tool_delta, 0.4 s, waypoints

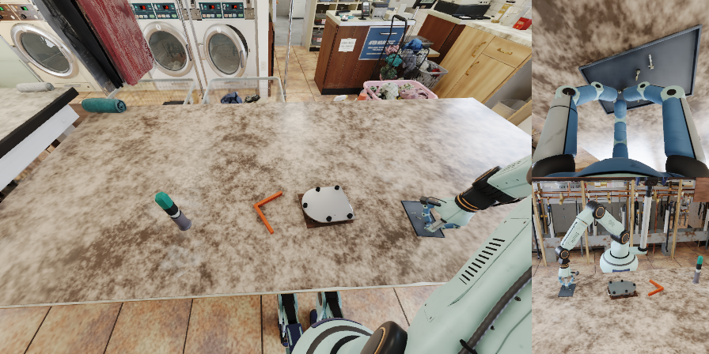R 604 623 267, -1 100 -1, 79 1 61, 11, tips 0 -14 132, 12 7 133, -11 6 133. Base. Camera 639, 0 78 62, 100 0 0

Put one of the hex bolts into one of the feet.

R499499508500500499501t500500500i500500500m500500500 B500500500
